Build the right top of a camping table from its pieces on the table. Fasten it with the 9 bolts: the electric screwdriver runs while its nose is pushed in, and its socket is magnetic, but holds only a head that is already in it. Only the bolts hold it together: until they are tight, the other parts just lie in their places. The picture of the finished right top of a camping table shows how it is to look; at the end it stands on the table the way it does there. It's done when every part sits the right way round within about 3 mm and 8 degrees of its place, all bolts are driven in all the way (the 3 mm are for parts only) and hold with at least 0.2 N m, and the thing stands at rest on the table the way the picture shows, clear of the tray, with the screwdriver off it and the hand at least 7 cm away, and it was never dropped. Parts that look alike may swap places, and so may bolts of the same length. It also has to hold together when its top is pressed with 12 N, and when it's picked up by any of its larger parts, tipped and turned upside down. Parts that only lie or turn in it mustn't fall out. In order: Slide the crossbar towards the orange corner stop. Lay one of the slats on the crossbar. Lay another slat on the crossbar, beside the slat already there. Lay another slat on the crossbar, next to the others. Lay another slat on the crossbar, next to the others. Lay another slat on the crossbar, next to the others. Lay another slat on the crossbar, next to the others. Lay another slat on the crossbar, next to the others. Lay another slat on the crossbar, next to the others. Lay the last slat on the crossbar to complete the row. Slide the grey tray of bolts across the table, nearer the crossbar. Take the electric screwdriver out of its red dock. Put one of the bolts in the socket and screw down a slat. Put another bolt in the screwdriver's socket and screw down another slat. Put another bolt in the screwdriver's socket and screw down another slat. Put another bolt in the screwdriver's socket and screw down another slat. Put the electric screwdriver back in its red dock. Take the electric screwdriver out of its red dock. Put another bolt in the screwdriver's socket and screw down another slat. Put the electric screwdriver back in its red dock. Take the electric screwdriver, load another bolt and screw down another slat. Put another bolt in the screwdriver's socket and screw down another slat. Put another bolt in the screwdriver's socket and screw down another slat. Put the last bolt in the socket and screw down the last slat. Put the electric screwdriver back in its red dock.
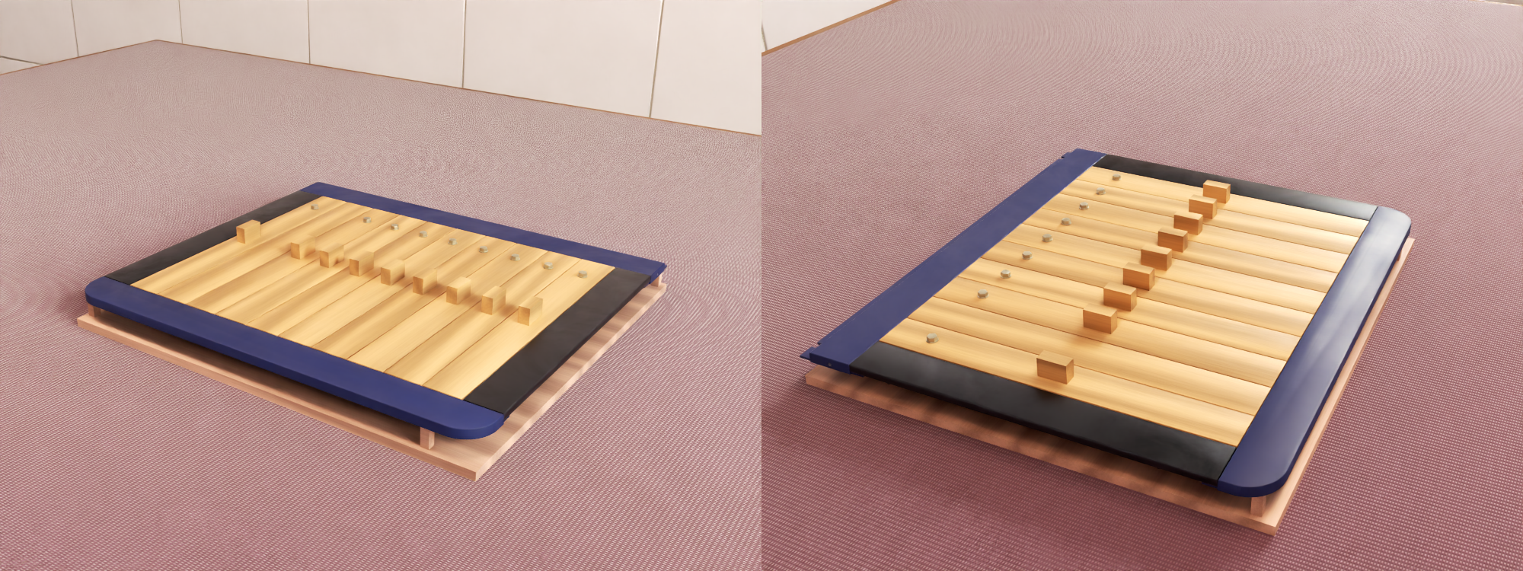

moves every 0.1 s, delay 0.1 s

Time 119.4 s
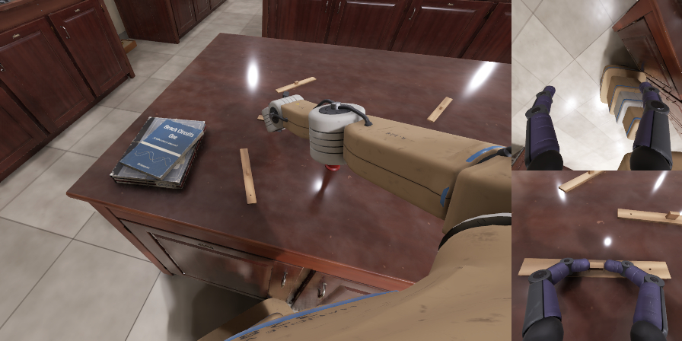C550 R529639425527560575594499466019t500482630i500518630e535570328 L371575275500600500579500561126t500575646i500426647e379502222 E472550

Ri500496501
Rt500503501i500500501
Rt500502499i500495498
Rt500507495i500486492
Rt500511492i500479486
Rt500510494i500482489
Rt500510495i500483491
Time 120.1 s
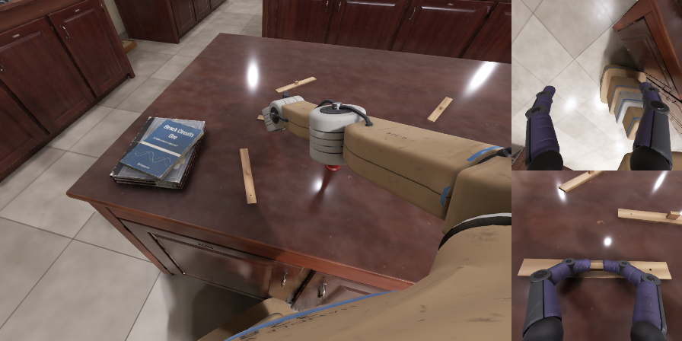C550 R529639425527561575594499466012t500485628i500514629e535571328 L371575275500600500579500561126t500575646i500426647e379502222 E472550

Rt500509496i500484492
Rt500508496i500485492
Ri500486493
Rt500507497i500487494
Rt500506497i500488494
Ri500489495
hold
Rt500505498
Ri500490495
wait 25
R500496496e507499503
R500493496
R501486497
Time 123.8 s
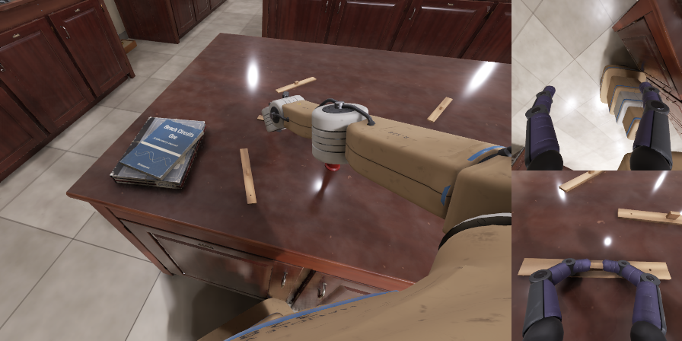C550 R529639425527561575594499466013t500485629i500514630e538570329 L371576275500600500579500561126t500575646i500426647e379502222 E472550

R502478497
R503468497i500491496
R503461497
R502456498
R501451498t500505498
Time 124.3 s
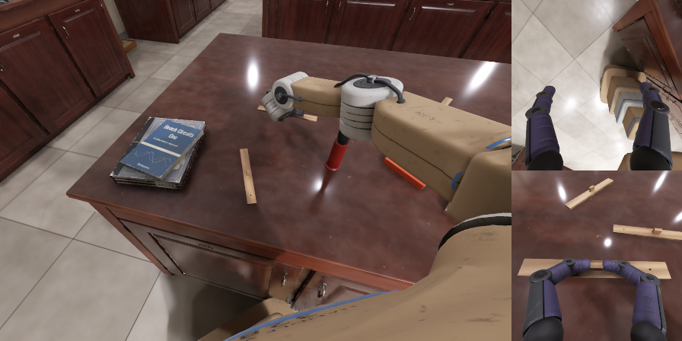C550 R529625425527560575594499467013t500485629i500514630e549562334 L371575275500600500579500561126t500575646i500426647e379502222 E472550

R500450499e508479506
R500450499
R500459499
R501465499i500492496
R500476498
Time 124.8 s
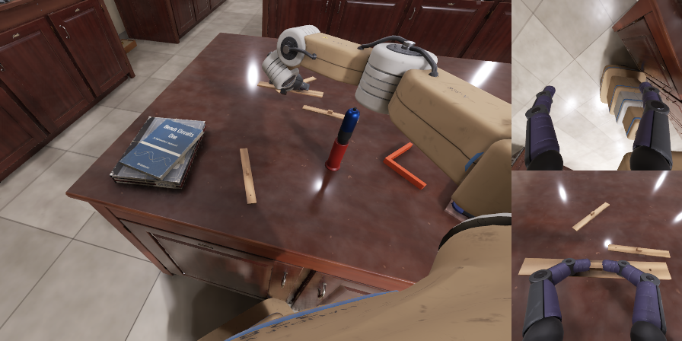C550 R529601425527560575594499467013t500484630i500514630e555549338 L371575275500600500579500561126t500575646i500426647e379502222 E472550

R501484498
R501491498
Rt500504497
hold
hold
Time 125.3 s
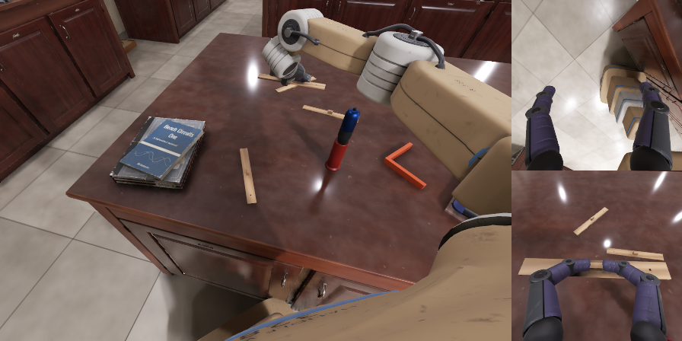C550 R529597425527561575594499466013t500484629i500514630e555547338 L371575275500600500579500561126t500575646i500426647e379502222 E472550

Rt500505498
Ri500491496
Rt500506497i500490495 B499498495
Rt500506497 B495493482
R502499499 B490487464
